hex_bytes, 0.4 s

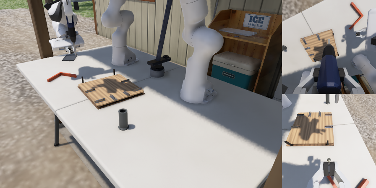R -435 400 1277, 45 56 -69, -84 0 -55, 2. L -363 181 1119, 0 100 4, -31 -4 95, 33. Camera 587, 0 48 88, 100 0 0

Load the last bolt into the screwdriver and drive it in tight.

9BD9C6B91630AA48F2FFF9FE8A982886B82581AFFF
